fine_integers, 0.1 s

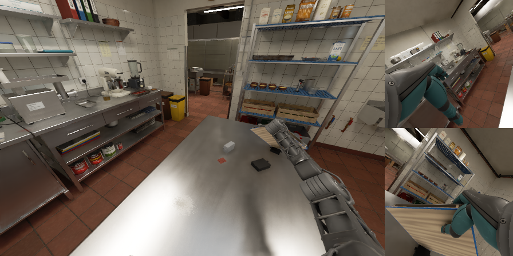R 347 -1017 1020, 1 -59 -81, 4 -81 59, 19, tips 16 23 124, 21 57 125, 4 56 125, -11 55 121. L 569 241 1212, 47 -17 -87, -80 32 -50, 96, tips 15 12 123, 22 -106 124, 4 -106 125, -12 -107 122. Base. Head -46 30. Camera 223 -64 1469, 60 -62 -50, -71 -70 0
34681,-101656,102048,25103,522,-84,1852,1567,2291,12445,2117,5664,12509,415,5622,12488,-1141,5496,12054,56864,24076,121184,-15609,22922,-6055,9600,1505,1221,12297,2159,-10560,12411,411,-10590,12529,-1230,-10667,12203,0,0,0,-7951,5287

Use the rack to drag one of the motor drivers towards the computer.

34194,-100280,102823,25572,750,239,381,2079,6986,10246,1888,3029,11060,467,4628,11995,-1091,4804,11757,56898,24019,121192,-15613,22917,-6073,9561,1506,1229,12328,2150,-10512,12447,414,-10559,12527,-1226,-10667,12204,-18,-7,-1,-7949,5288
